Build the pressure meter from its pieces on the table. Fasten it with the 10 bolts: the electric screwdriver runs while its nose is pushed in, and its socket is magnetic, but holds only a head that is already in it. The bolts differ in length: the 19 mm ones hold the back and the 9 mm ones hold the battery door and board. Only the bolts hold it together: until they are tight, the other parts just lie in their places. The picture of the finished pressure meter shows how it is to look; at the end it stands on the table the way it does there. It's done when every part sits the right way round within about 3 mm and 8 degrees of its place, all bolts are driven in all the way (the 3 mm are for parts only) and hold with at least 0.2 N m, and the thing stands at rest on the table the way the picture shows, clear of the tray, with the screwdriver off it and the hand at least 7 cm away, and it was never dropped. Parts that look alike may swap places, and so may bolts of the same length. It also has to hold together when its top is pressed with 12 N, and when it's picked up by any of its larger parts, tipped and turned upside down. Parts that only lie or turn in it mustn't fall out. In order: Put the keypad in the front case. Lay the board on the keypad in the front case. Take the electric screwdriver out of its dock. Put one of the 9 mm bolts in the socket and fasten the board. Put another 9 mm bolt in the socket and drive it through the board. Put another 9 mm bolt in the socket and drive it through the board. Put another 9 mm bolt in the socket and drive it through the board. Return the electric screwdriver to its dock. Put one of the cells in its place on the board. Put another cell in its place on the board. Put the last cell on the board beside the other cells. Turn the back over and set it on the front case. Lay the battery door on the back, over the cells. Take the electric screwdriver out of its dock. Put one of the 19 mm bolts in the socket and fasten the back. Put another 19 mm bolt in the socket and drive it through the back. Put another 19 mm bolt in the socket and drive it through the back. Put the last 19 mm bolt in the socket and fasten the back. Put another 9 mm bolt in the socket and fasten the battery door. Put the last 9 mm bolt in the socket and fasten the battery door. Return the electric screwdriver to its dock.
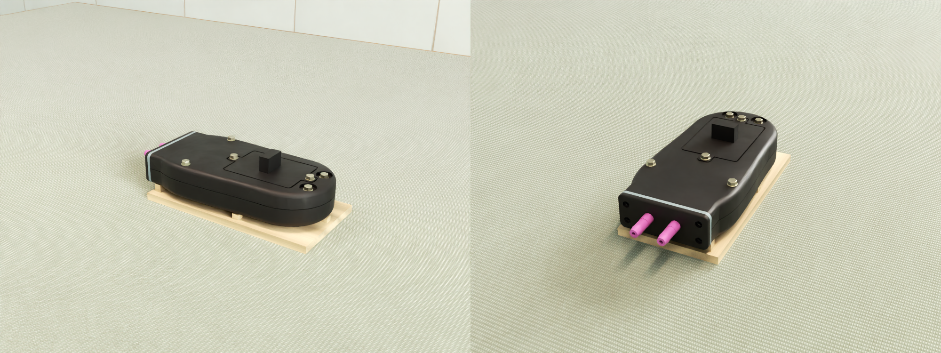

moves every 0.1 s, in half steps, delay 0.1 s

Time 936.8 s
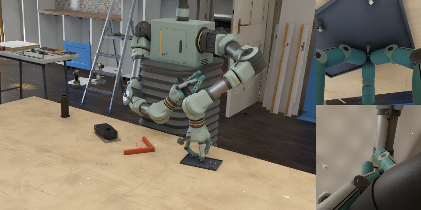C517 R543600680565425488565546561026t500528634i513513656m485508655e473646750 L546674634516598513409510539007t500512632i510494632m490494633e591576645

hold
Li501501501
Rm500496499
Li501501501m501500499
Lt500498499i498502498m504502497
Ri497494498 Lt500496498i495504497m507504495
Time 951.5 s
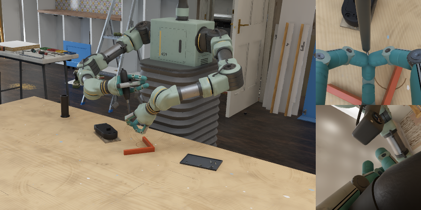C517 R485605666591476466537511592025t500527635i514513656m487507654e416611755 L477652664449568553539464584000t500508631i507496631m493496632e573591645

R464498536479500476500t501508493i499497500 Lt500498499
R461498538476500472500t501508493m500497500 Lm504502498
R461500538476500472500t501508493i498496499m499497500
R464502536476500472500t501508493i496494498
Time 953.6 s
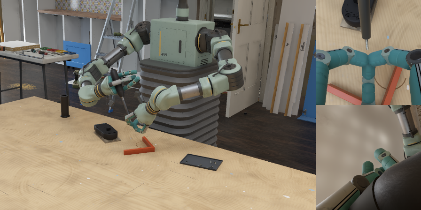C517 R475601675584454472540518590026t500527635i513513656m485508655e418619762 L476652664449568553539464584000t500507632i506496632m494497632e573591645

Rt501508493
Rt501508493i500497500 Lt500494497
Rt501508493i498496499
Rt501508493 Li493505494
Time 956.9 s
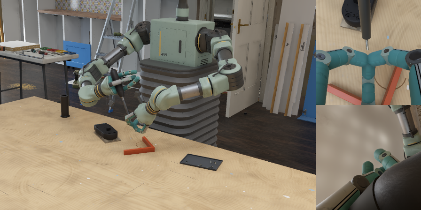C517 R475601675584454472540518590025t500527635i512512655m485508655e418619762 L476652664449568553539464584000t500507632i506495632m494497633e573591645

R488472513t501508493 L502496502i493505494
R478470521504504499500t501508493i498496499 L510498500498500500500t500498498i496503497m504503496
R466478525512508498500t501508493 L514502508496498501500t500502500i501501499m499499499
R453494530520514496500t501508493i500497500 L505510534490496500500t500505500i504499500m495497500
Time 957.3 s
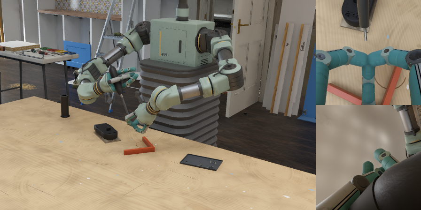C517 R471598678583454469542515589024t500527635i511511654m485508655e415618765 L478652664449569552539465585000t500508632i507496632m493496632e574591645

R441508532527520495500t501508493 L491518567486492501500
R431518534533522493500t501508493 L477520592482492502500
R425522535535524493500t501508493 L472520605482490502500
R423524535537526493500t501508493 L473518609482490503500
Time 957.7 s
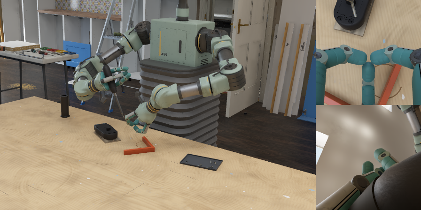C517 R462600681578457454551501586025t500527635i512512655m485508655e410618778 L475655674447572545536471589007t500512632i510494632m490494633e573590645

R423524535537526493500t501508493 L475518611482490503500
R424526537539526492500t501508493i500498500 L475518611482490503500
R427530535537524493500t501508493 L475518609484492503500
R435544531533522493500t501508493 L474518605484492503500
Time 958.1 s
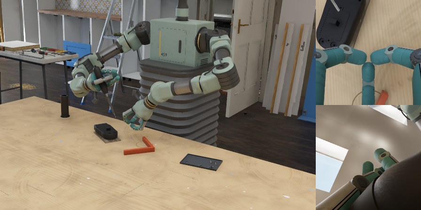C517 R449606686567466435563480575025t500527635i512512655m485508655e405615793 L471659692444576534532481593008t500512632i510494632m489494633e566591645

R450554524526518495500t501508493e493492548 L472518595486492503500
R469556516t501508493 L468516576488492502500
R485552509t501508493i500497500 L466518556
R494542503t501508493 L466518535494496503500
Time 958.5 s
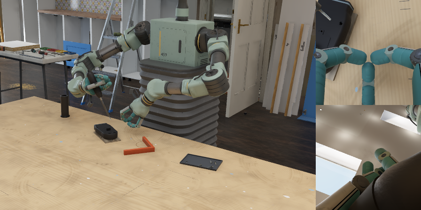C517 R443614689562470428567473569025t500527635i513512655m485508655e405615800 L466662703443577528529487595008t500512632i510494632m489494633e557599649

R502532500t501508493m500497500 L470518524
R504518499502500502500t501508493 L480512514
Rt501508493 L489506508
Rt501508493 L498500502500500500500
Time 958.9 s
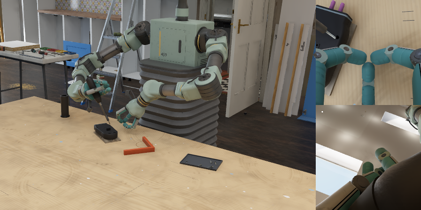C517 R443618689562470428567473569027t500527635i513513656m483509656e406617799 L462665706442577527528488595008t500512632i510494632m489494633e552603651

Rt501508493
Rt501508493
Rt501508493 L502498502
Rt501508493
Rt501508493
Rt501508493
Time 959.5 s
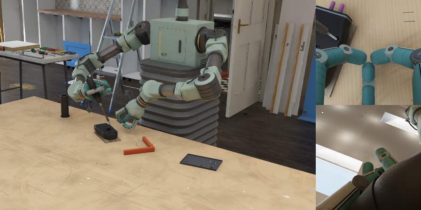C517 R443618689562471428567472569027t500527635i513513656m483509656e406617799 L462665706442577527528488595008t500512632i510494632m489494633e552603651

Rt501508493
Rt501508493i498496499
Rt501508493m502495499
Rt501508493
Rt501508493
Rt501508493
Rt501508493i500497500
Rt501508493m502495499
Rt501508493i500497500
Rt501508493
Rt501508493
Rt501508493i500497499
Rt501508493
Rt501508493
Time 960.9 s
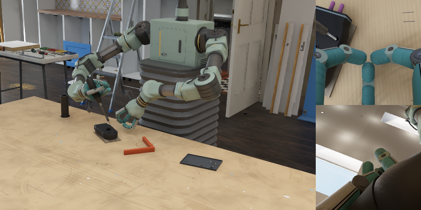C517 R443618689562471428567472569025t500527635i512512655m484508656e406617799 L462665706442577527528488595008t500512632i510494632m489494633e552603651

Rt501508493i500497500
Rt501508493i499496499
Rt501508493i499496500
Rt501508493
Rt501508493
Rt501508493i501498500
Rt501508493
Rt501508493
Rt501508493
Rt501508493
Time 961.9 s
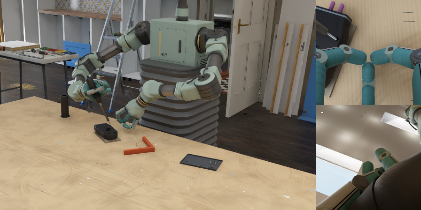C517 R443618689562471428567472569026t500527635i513512655m485508656e406617799 L462665706442577527528488595008t500512632i510494632m489494633e552603651

Rt501508493
Rt501508493
Rt501508493m501496498
Rt501508493
Rt501508493m501496499
Rt501508493m503495498
Rt501508493i499497500m502495499
Rt501508493
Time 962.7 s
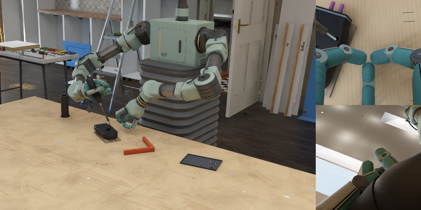C517 R443618689562471428567472569023t500527635i513513656m488506654e406617799 L462665706442577527528488595008t500512632i510494632m489494633e552603651

Rt501508493
Rt501508493
Rt501508493m500497500
Rt501508493
Rt501508493m499497500
Rt501508493m498498500
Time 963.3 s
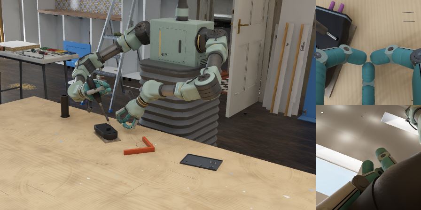C517 R443618689562471428567472569024t500527635i514513656m487507654e406617799 L462665706442577527528488595008t500512632i510494632m489494633e552603651

Rt501508493i499497499
Rt501508493
Rt501508493m498498501
Rt501508493m498498501
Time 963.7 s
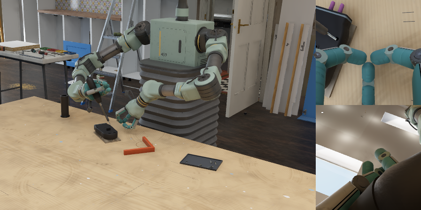C517 R443618689562471428567472569025t500527635i512512655m485508655e406617799 L462665706442577527528488595008t500512632i510494632m489494633e552603651

Rt501508493
Rt501508493m499497500
Rt501508493m499497500
Rt501508493
Rt501508493
Rt501508493
Rt501508493m503495499
Rt501508493i501497500
Rt501508493
Rt501508493m502495499
Rt501508493
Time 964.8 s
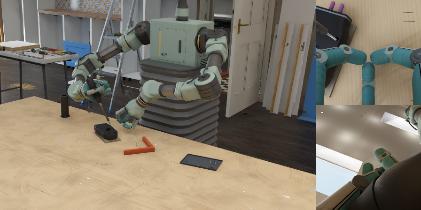C517 R443618689562471428567472569027t500527635i513512655m483509656e406617799 L462665706442577527528488595008t500512632i510494632m489494633e552603651

Rt501508493m502496498
Rt501508493m503495498
Rt501508493m504495498
Rt501508493m504495498
Rt501508493i500498500m504495498
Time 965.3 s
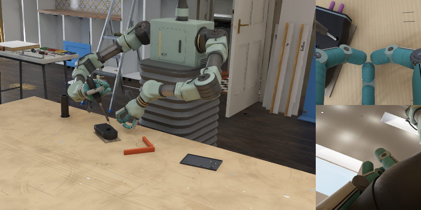C517 R443618689562471428567472569024t500527635i513512655m487507654e406617799 L462665706442577527528488595008t500512632i510494632m489494633e552603651

Rt501508493m503495498
Rt501508493
Rt501508493
Rt501508493m500497500
Rt501508493m499497500
Rt501508493m499497501
Rt501508493m499497500
Rt501508493m499497500
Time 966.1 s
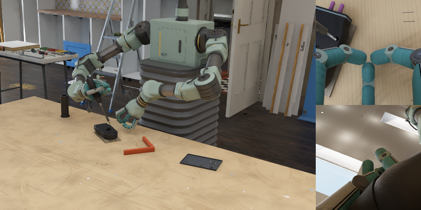C517 R443618689562471428567472569023t500527635i513513655m488506654e406617799 L462665706442577527528488595008t500512632i510494632m489494633e552603651

Rt501508493m497498501
Rt501508493i499497500m496499501
Rt501508493m497499501
Rt501508493
Rt501508493i500497500
Rt501508493i501498500m501496499
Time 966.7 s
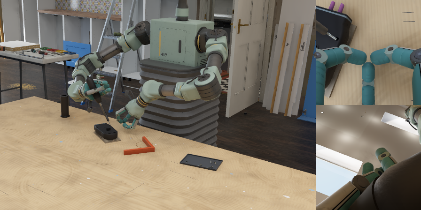C517 R443618689562471428567472569029t500527635i514514656m482510657e406617799 L462665706442577527528488595008t500512632i510494632m489494633e552603651

Rt501508493i500497500m502495499
Rt501508493i497495499
Rt501508493
Rt501508493
Rt501508493i500497499
Rt501508493
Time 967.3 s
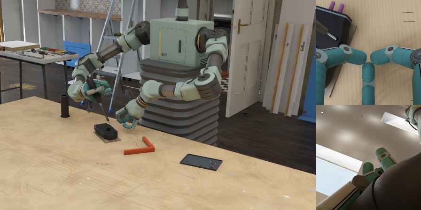C517 R443618689562471428567472569027t500527635i513513656m483509656e406617799 L462665706442577527528488595008t500512632i510494632m489494633e552603651

Rt501508493i499496499
Rt501508493i499496499
R502498500t501508493i498496499
R502500500502500502500t501508493i498496499m501495499
R502502500t501508493i498496499
R502502500t501508493m501495499
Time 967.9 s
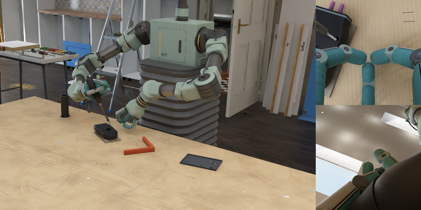C517 R443619689562471428567472569024t500527635i511511654m484508656e406617799 L462665706442577527528488595008t500512632i510494632m489494633e552603651

R500502500t501508493m502495499
Rt501508493
R500500500t501508493
Rt501508493m501496499
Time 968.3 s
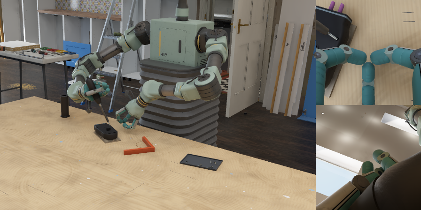C517 R442619688562471427567472569023t500527635i510511654m485507655e406617799 L462665706442577527528488595008t500512632i510494632m489494633e552603651

R500498500t501508493i500497500
R500498500t501508493i501497500
Rt501508493i501498501
R500498500t501508493i502498501m499497499
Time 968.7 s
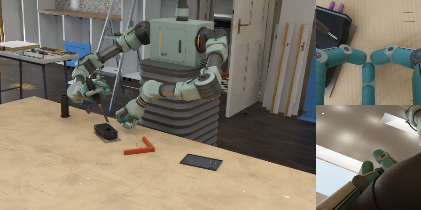C517 R442620688562471427567472569023t500527635i511511655m486507655e406617799 L462665706442577527528488595008t500512632i510494632m489494633e552603651

R510496500502500508500t501508493i503499501
R525496501501500516500t501508493i503498500m500497499
R543494502501500528500t501508493i503498500m498498500
R555494501501500535500t501508493i501497500m498499501
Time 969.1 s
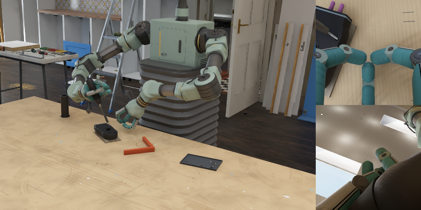C517 R446620688564476427569477569026t500527635i514513656m486507654e406616799 L462665706442577527528488595008t500512632i510494632m489494633e552603651

R564496502502500540500t501508493
R568500503502500540500t501508493
R565504501502500540500t501508493i499496500m501496500
R559506501501500536500t501508493m501497500
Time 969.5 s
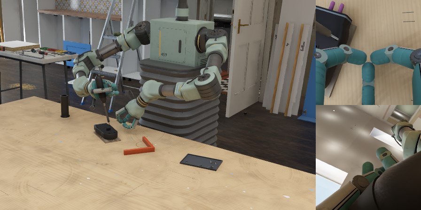C517 R454620688567488427572489568028t500527635i515514656m484508656e404612799 L462665706442577527528488595008t500512632i510494632m489494633e552603651

R549506501502500530500t501508493i500497500
R541504500501498526500t501508493m501497499
R531504500502498518500t501508493i498496499m502496499
Rt501508493m501496499
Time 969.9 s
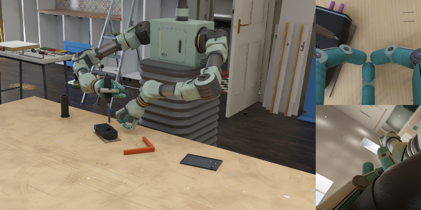C517 R461622688569498427573500569028t500527635i516514656m484509656e402609798 L462665706442577527528488595008t500512632i510494632m489494633e552603651

R510498500501500506500t501508493i499496499m501496499
Rt501508493i498496499
Rt501508493i498495499
Rt501508493i498496499
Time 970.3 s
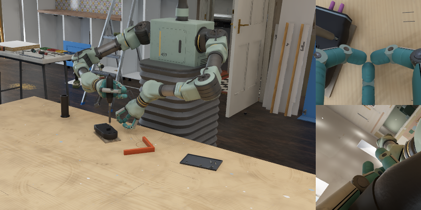C517 R462622688569499427573501569024t500527635i511512655m485508655e402609797 L462665706442577527528488595008t500512632i510494632m489494633e552603651

Rt501508493m500496500
Rt501508493
R502500502t501508493
R502502502t501508493
R502506502t501508493m500496499
R502508500t501508493
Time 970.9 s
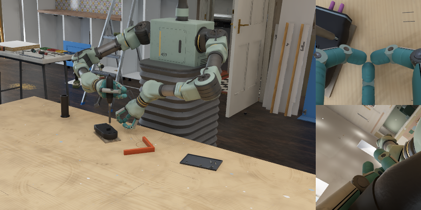C517 R462623688569499427573501569024t500527635i511511655m485508656e402609797 L462665706442577527528488595008t500512632i510494632m489494633e552603651

R502508500t501508493
R502508500t501508493
R502508502t501508493m500496500
R502510502t501508493
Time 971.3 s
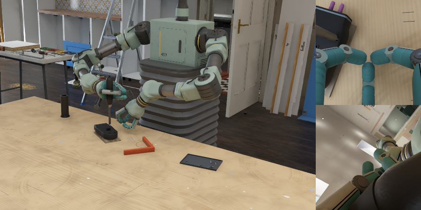C517 R462624688569500427573501569025t500527635i511511655m484508656e402610797 L462665706442577527528488595008t500512632i510494632m489494633e552603651

R502512502t501508493
R502512502t501508493i501498500
Rt501508493m500496499
R502508502t501508493
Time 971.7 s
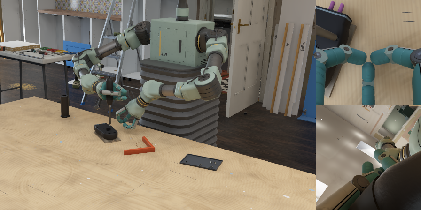C517 R462625688569501427573501569025t500527635i512512655m484508656e402610797 L462665706442577527528488595008t500512632i510494632m489494633e552603651

R502508502t501508493m501496499
R502510502t501508493
Rt501508493
R502512502t501508493m501497500
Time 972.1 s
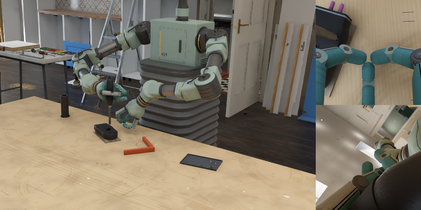C517 R462626688569501427573501569025t500527635i512512655m485507655e402610797 L462665706442577527528488595008t500512632i510494632m489494633e552603651

Rt501508493
R502514502t501508493
R500516502t501508493m501498499
R500516502t501508493i501497501m503497499
